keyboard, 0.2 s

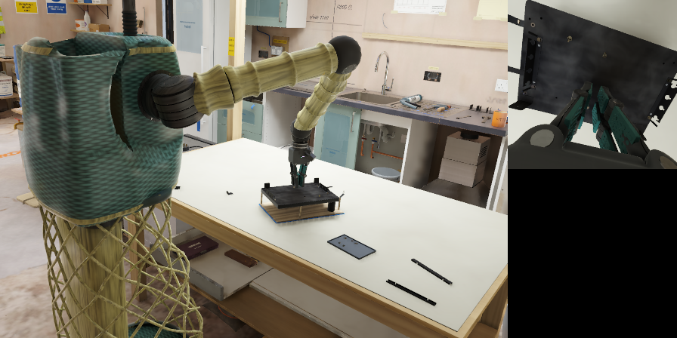R 214 682 1764, 1 100 -3, -93 0 -36, 13. Base. Camera 800, 1 34 94, 100 -4 0

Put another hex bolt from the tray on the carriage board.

-
